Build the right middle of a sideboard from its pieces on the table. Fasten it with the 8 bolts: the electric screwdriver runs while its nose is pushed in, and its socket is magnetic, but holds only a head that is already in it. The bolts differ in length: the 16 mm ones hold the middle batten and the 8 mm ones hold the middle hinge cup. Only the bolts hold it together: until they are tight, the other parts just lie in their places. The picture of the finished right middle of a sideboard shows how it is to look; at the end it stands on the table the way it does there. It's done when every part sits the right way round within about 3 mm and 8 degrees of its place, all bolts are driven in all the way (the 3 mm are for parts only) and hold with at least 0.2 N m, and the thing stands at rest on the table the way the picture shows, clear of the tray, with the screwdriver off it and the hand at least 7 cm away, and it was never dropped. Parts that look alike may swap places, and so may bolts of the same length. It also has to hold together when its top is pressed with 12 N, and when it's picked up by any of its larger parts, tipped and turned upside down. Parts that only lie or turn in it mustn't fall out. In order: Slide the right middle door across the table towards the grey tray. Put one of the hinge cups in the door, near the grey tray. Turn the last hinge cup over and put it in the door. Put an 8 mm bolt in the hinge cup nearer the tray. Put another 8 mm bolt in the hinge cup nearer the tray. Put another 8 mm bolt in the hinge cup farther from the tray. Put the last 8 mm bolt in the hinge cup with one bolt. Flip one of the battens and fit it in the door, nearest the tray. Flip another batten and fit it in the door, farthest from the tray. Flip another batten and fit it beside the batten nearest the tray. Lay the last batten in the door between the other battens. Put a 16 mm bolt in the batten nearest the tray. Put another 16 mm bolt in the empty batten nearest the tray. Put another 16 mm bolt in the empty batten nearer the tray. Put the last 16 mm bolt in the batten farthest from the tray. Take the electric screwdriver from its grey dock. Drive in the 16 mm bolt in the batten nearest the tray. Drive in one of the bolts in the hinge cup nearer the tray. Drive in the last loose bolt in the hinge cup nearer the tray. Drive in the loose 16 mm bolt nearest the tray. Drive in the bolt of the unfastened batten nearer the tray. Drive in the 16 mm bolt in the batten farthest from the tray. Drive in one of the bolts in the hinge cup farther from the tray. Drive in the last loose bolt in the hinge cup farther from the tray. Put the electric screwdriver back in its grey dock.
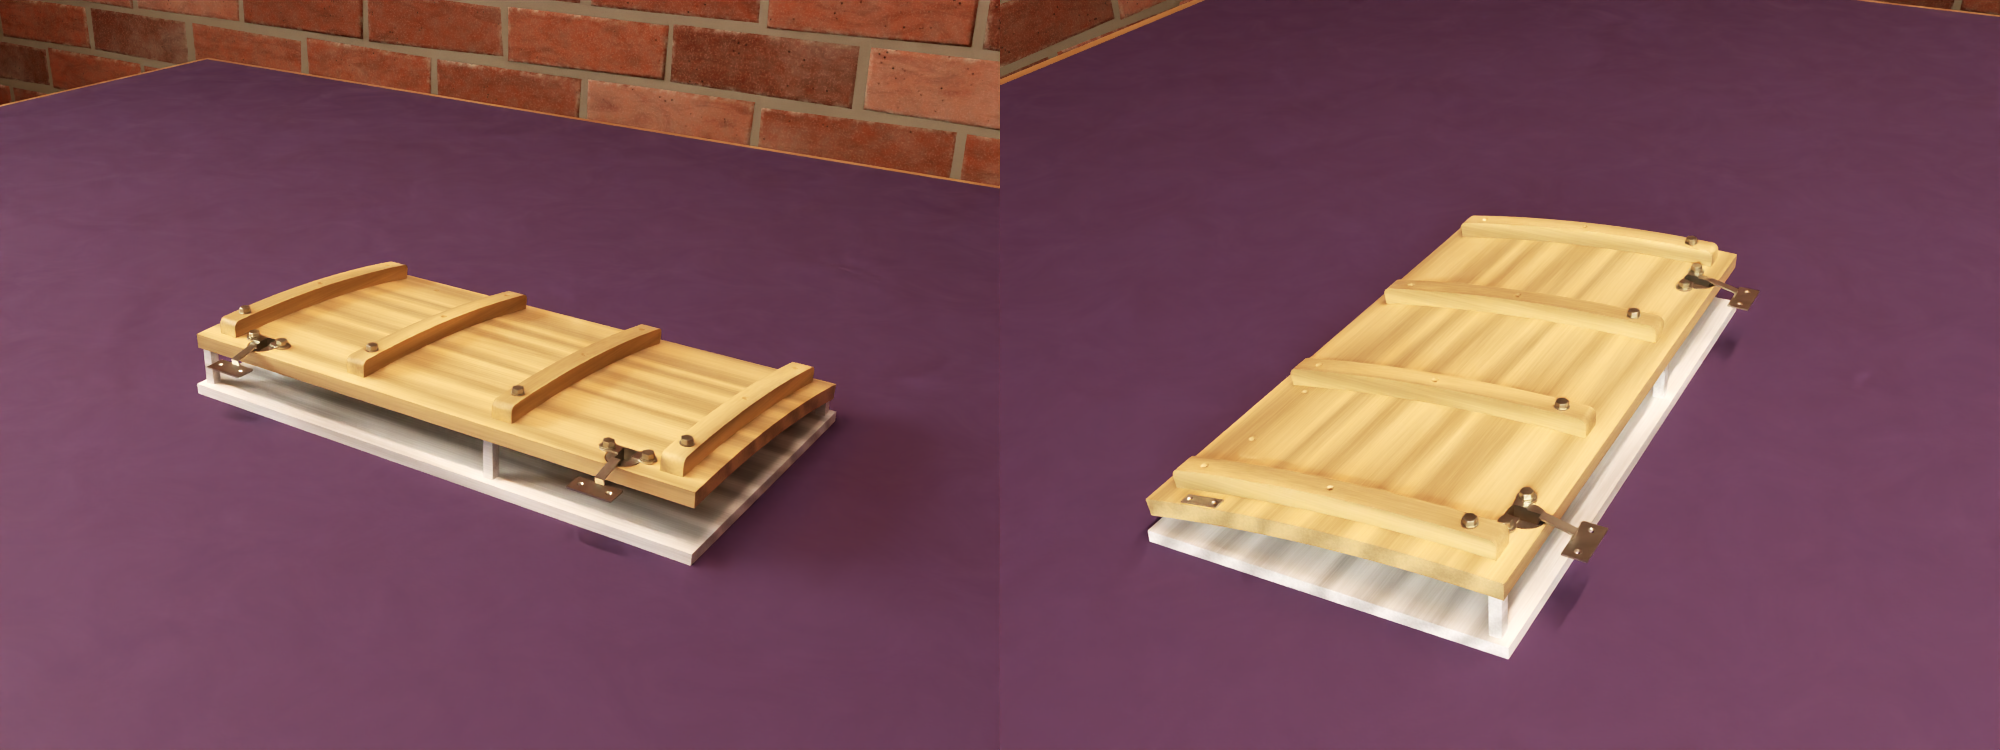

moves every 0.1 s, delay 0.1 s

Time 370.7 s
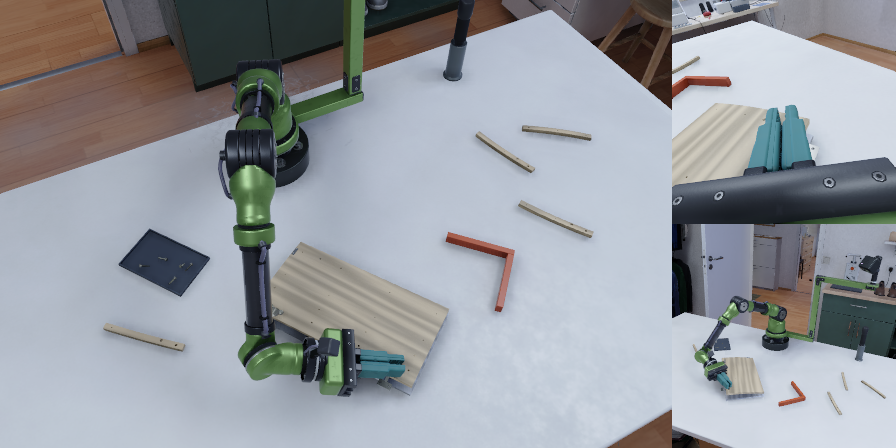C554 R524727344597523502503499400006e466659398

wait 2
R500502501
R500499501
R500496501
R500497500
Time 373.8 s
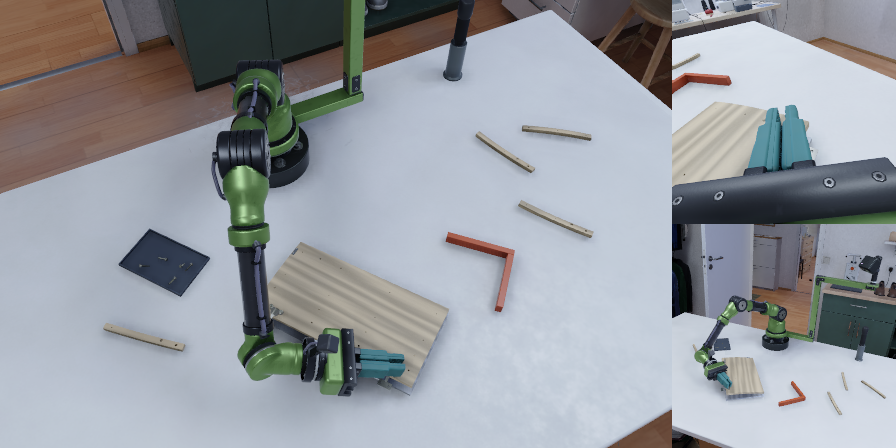C554 R524726344597523502504494400006e463659398

hold
R500501500
hold
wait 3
Re493500500
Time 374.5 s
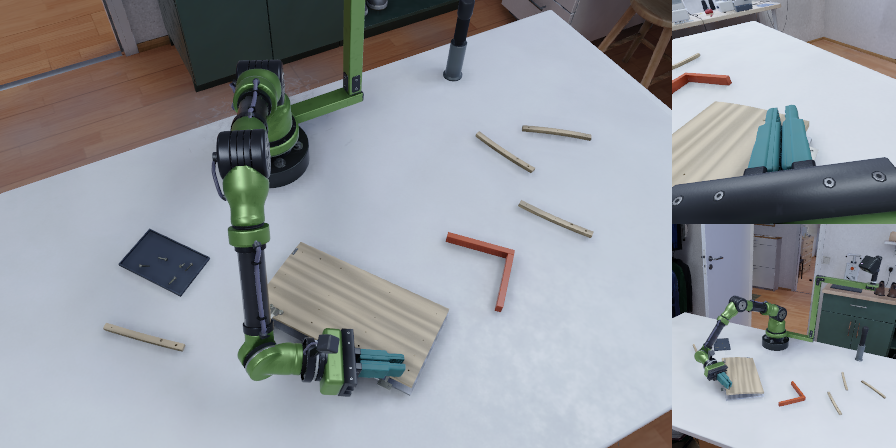C554 R524727344597522503504494400006e463660398

hold
hold
R500500500501500500500
R500500500504501500500
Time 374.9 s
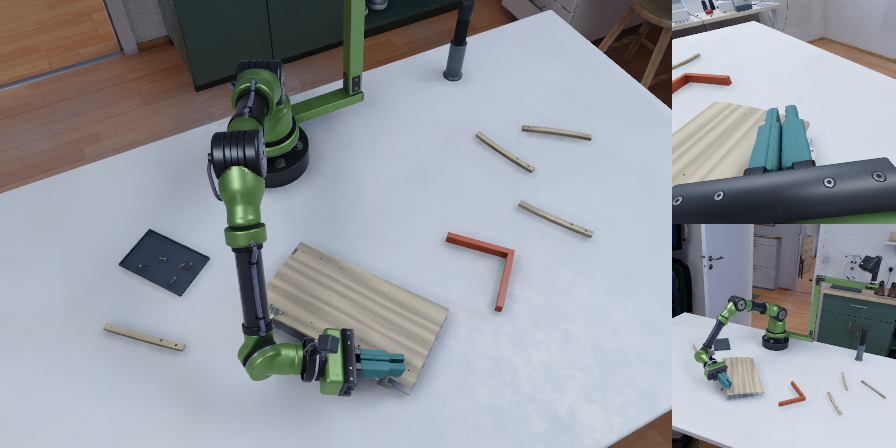C554 R524727344597522503504494400006e462660398

R500501500505502500500
R500501500503501500500
R500501500
R500502500
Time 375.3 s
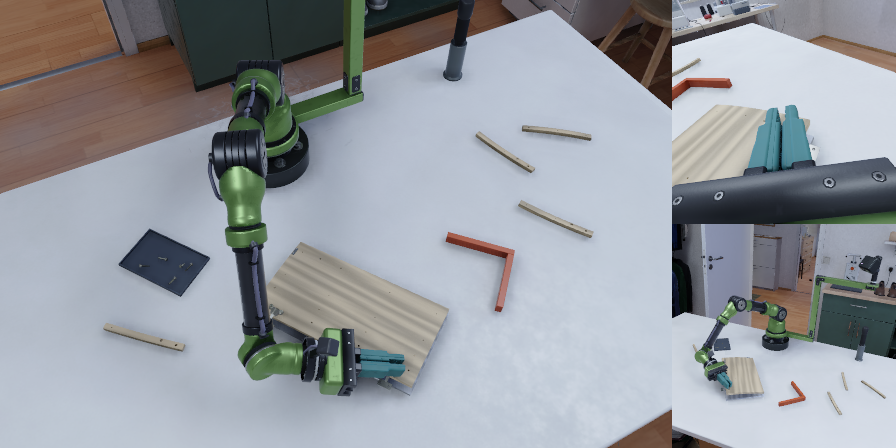C554 R524727344597522502502500400006e462660398

R500503500
hold
hold
hold
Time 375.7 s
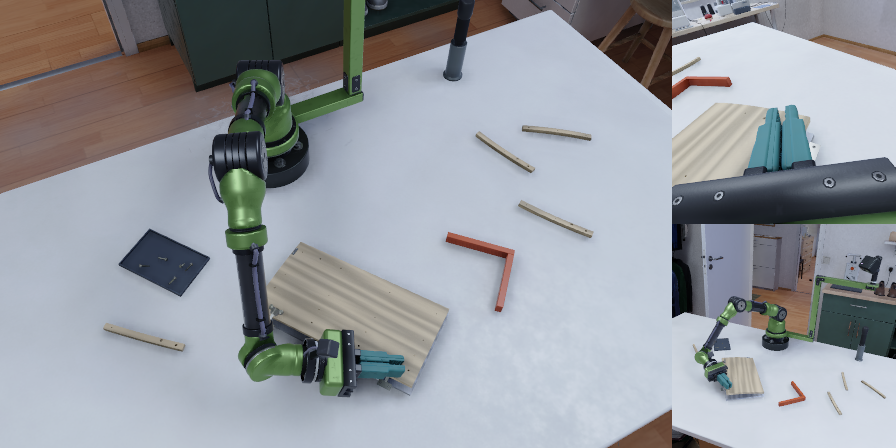C554 R524728344597522502503500400006e462660397

hold
hold
R500501500
hold
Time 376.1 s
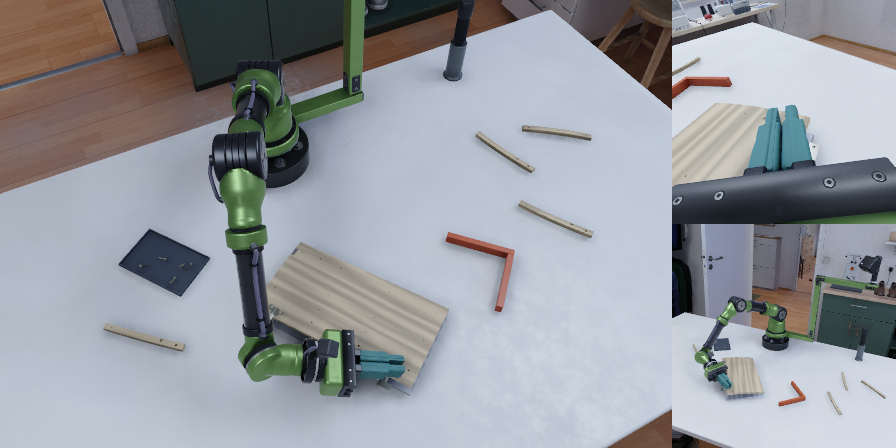C554 R524728344597522502503499400006e462660397

R500501500
R500501500
hold
R501501500
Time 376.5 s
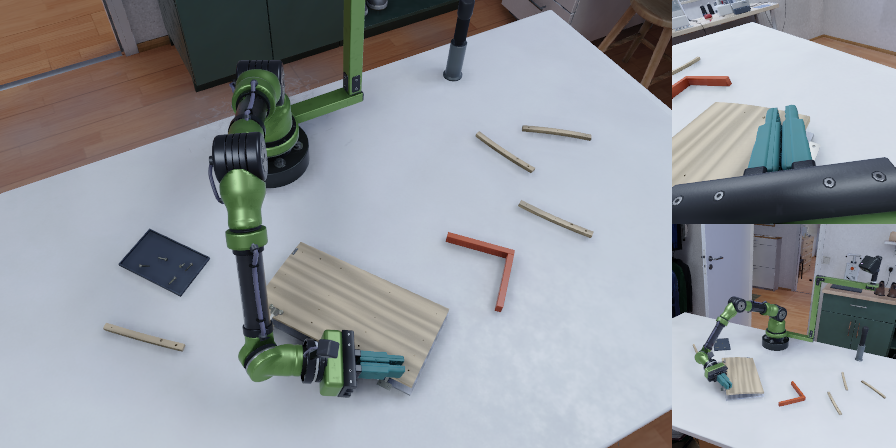C554 R524728344597522502503500400006e462661397

hold
R501501499
R500501499
R499501499
R499501500
R499501501
R500501501
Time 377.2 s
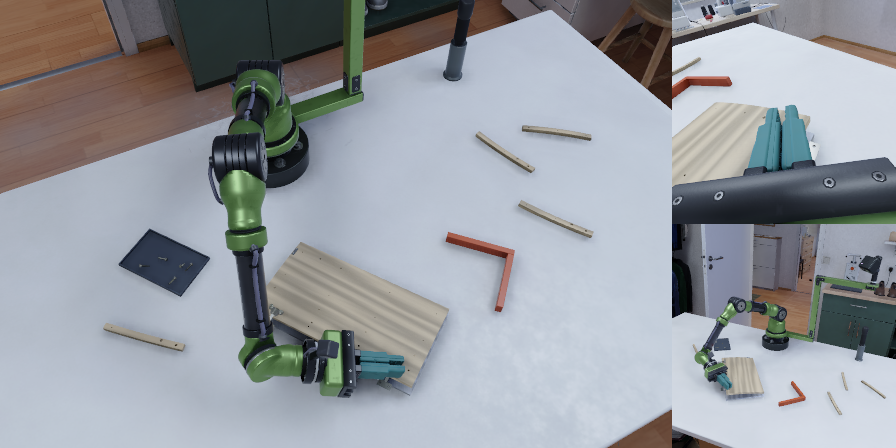C554 R524728344598522502502499400006e462661397

hold
R500501500
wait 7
R500501500500500501514
R500501500500500501505
hold
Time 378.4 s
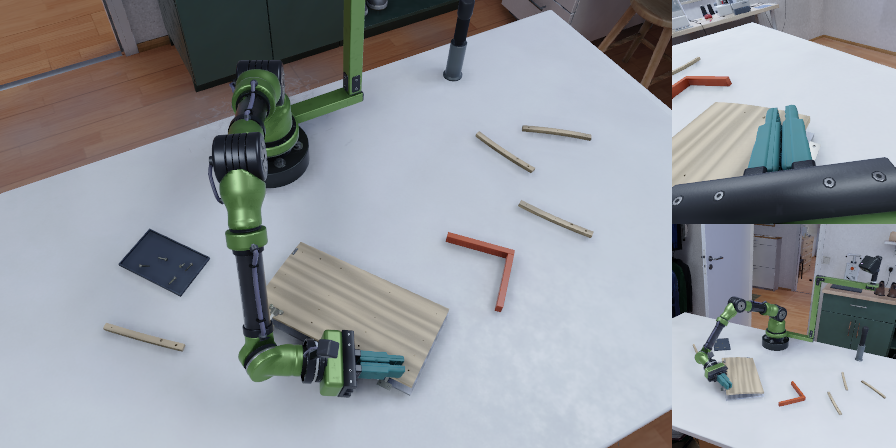C554 R524728344597523502503499400006e462661397

hold
hold
hold
hold
R500497500
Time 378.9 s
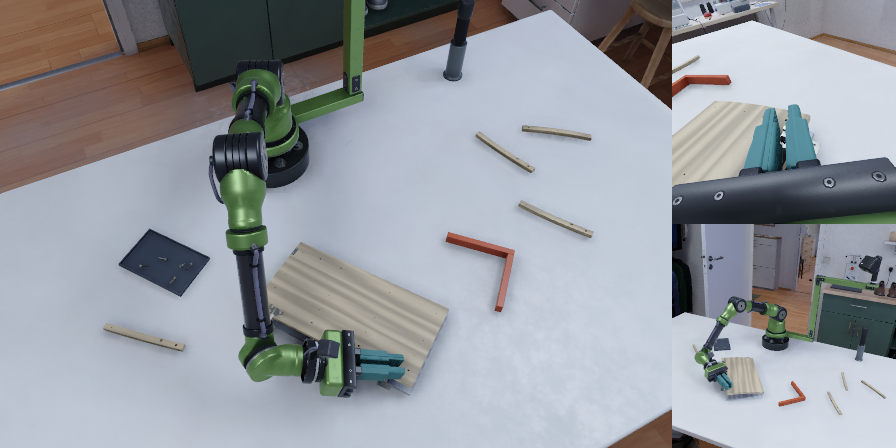C554 R524729344597523502503500400011e462661397

R500493500500500500515
R500492500
R500493500
R500496500
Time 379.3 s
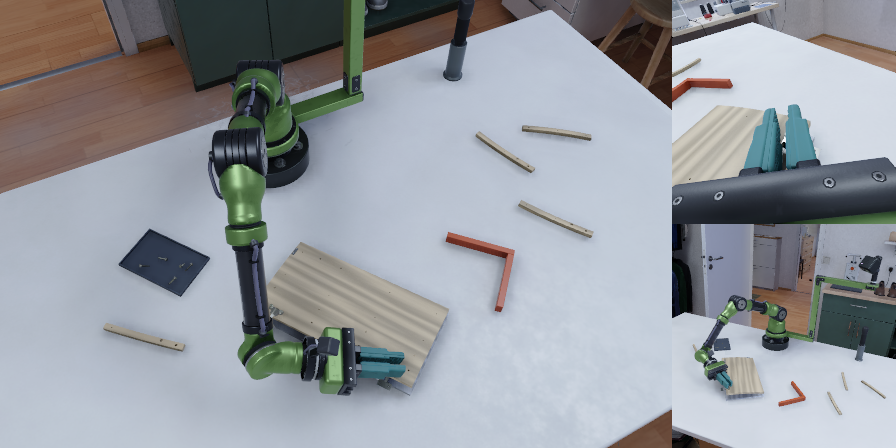C554 R524726344597523502502500400019e462658398

hold
hold
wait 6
Re488501499
hold
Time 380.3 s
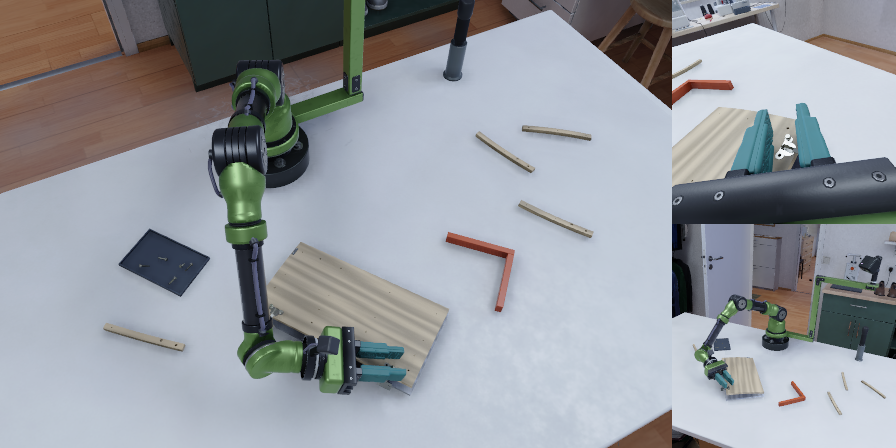C554 R524725344597523502503499400026e460658398

hold
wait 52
R499499500
R495495502500499502500
R489492505500498504500
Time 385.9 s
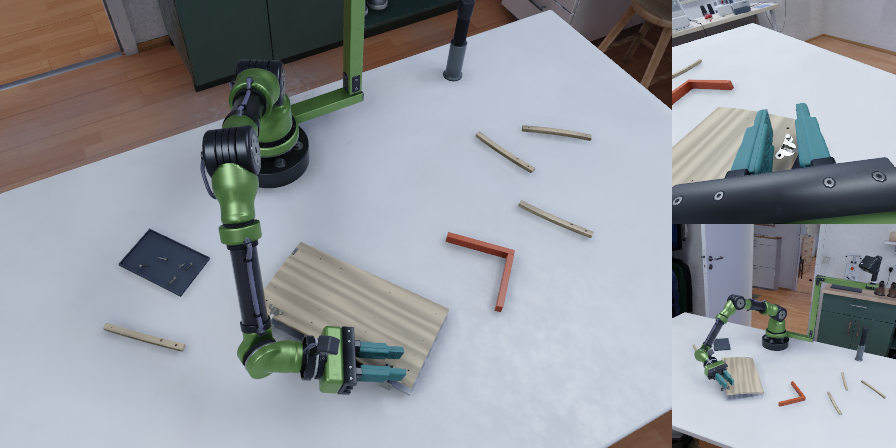C554 R523725344597523503503500400026e459657399

R481490510500496507500
R472490515499493511500
R463491519498491514500
R457494522498490516504
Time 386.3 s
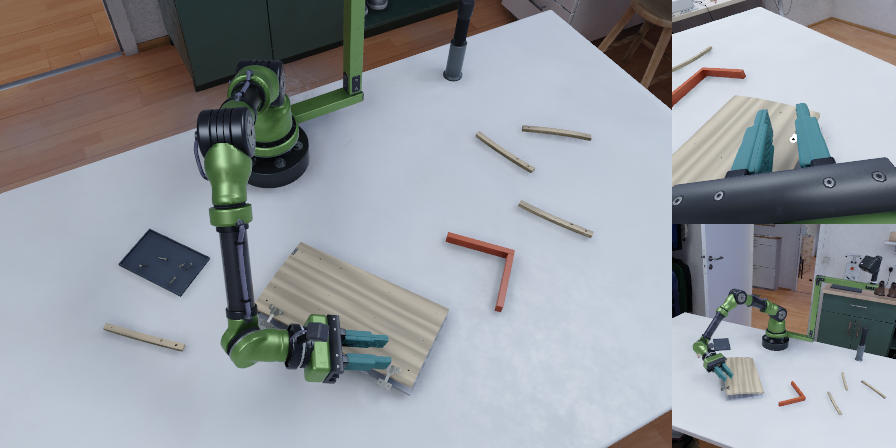C554 R513721349593536510511499401026e457648404

R455497524497489518500
R454499524496488518500
R454500524496488518500
R453502524495488518500
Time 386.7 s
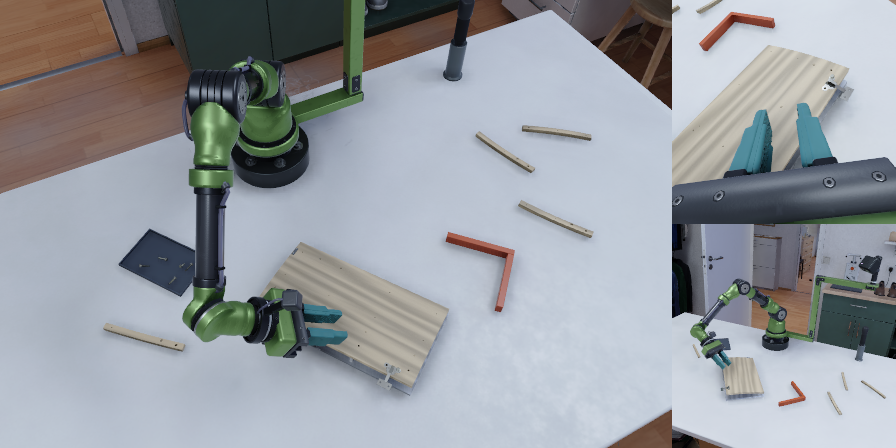C554 R493719360577560521526499404030e455637411

R453503524494488518500
R452504524493488517500
R452505524493488517500
R452506523492489517503
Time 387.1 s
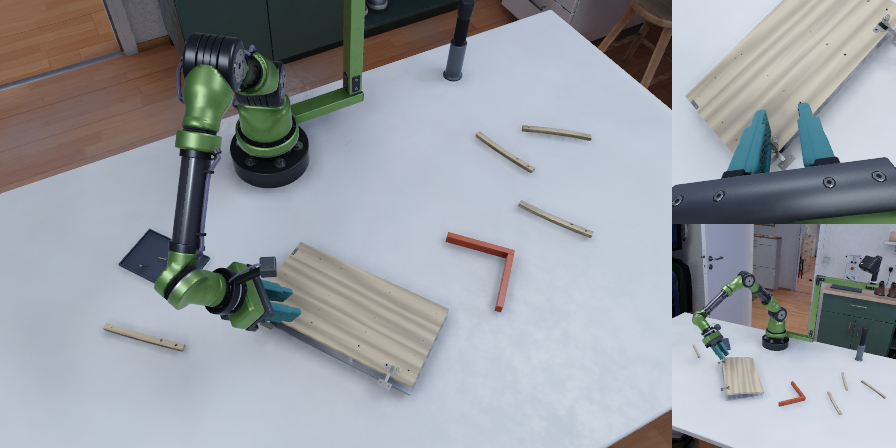C554 R472721371555580525543499410030e455629419

R452507522491489516500
R451508522490488516500
R451510522490488516500
R453511520490489515496
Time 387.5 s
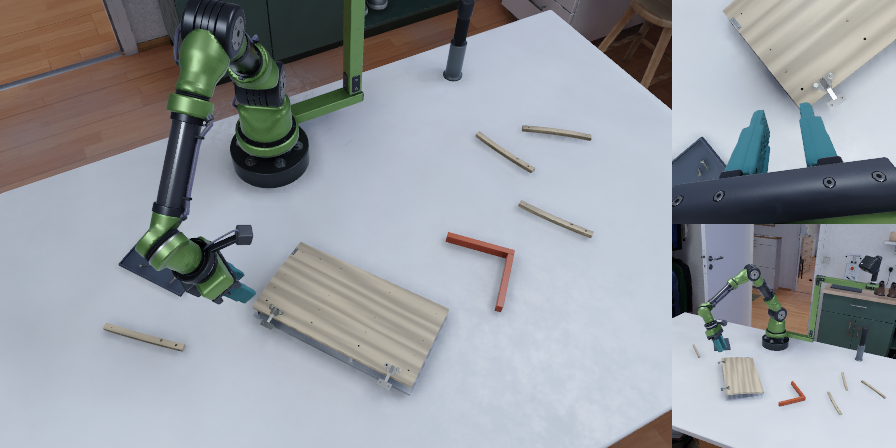C554 R451724381529594520558499418033e455622429

R454511519489490514500
R455510518489490513500
R460511515490491511506
R467513512491492509500
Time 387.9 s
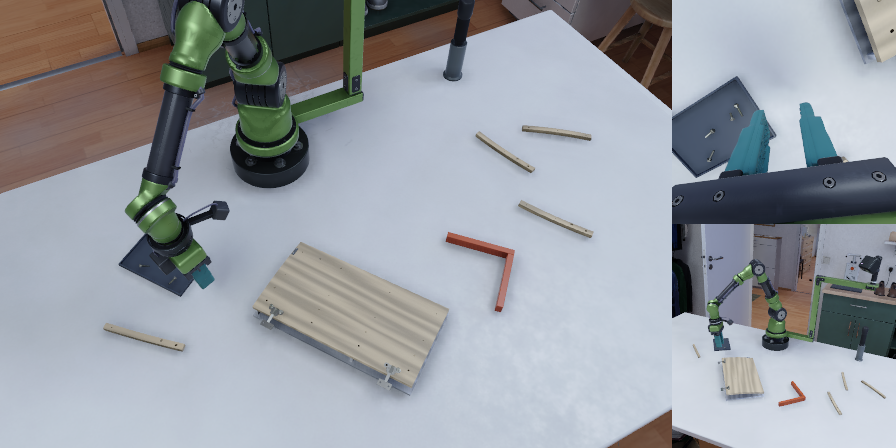C554 R431729389507600506570500428033e453618436

R475513509493494507500
R482510506495496505500
R489507504497498503500
R495505502499499502500
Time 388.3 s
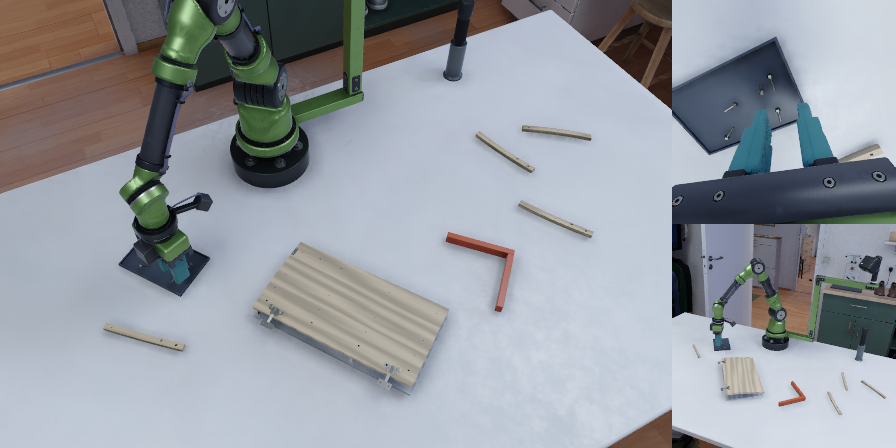C554 R421734393498600497576500434029e451618437

hold
hold
R500500500
hold
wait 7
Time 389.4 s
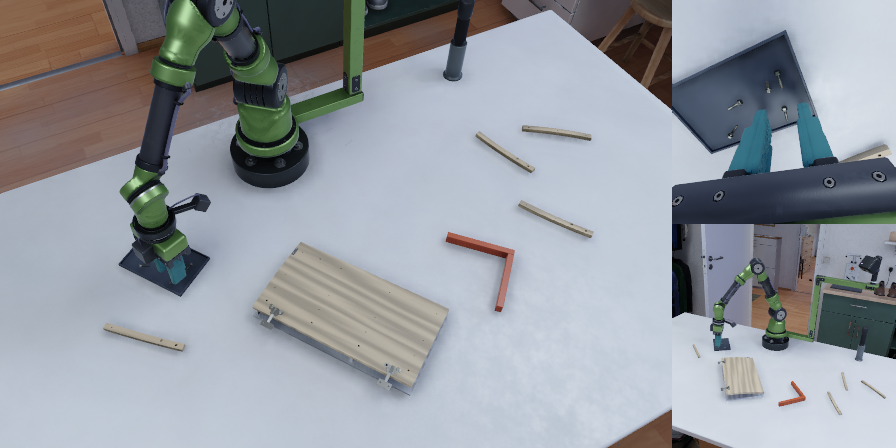C554 R420735393496600496576500435029e451618437

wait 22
R500500500499500500492
R500501500
R500503500500500500482
R500504500
R500504500
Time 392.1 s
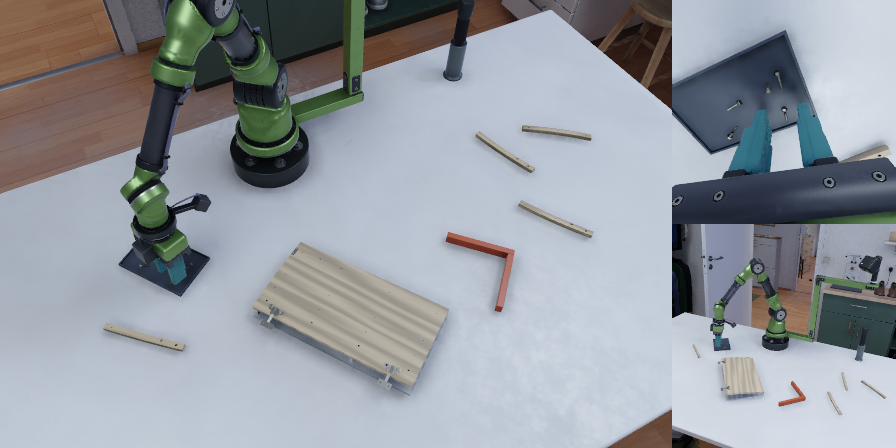C554 R420736393496600496576500435018e450618436

R500504500
R501503500
R500503500
R500504500
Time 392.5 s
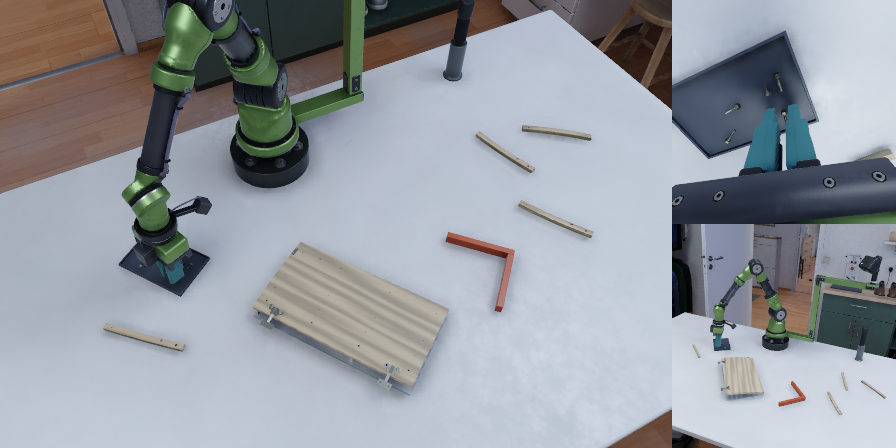C554 R420737393496600496576500435011e450619435

R500505500
R500506500
R500506500
R500505500
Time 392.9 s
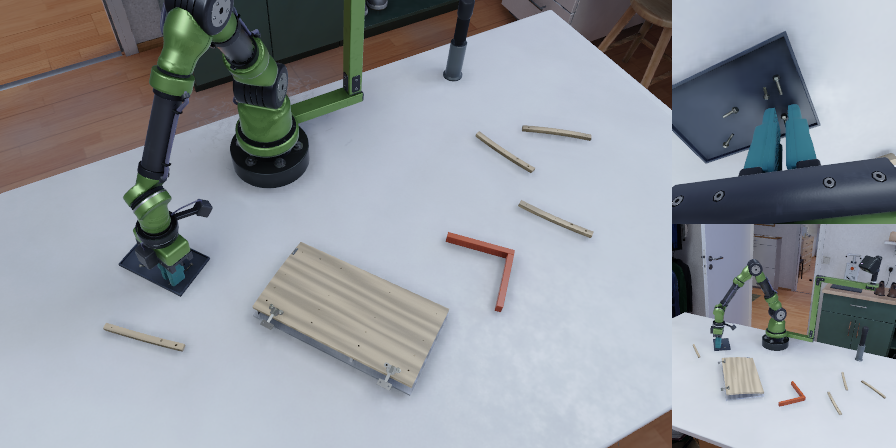C554 R420740393496600496576500435011e449620433

hold
R500501500500500500489
hold
hold
hold
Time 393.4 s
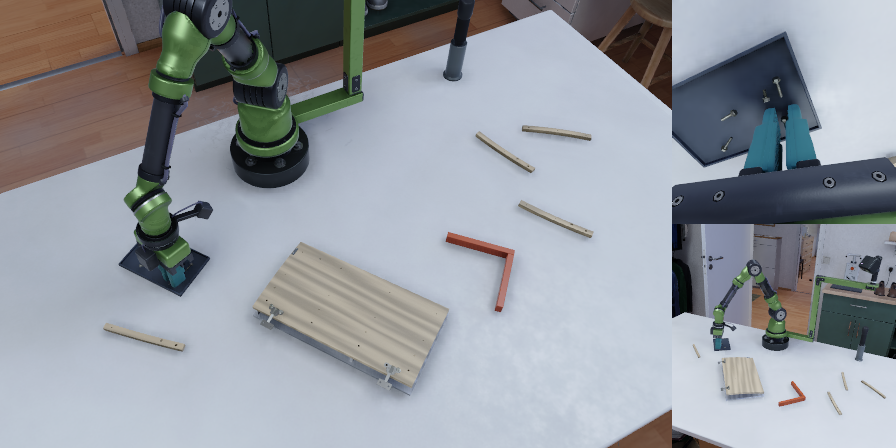C554 R420740393497600496576500435009e449620433

hold
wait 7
R500498500
R499495501
R493494504
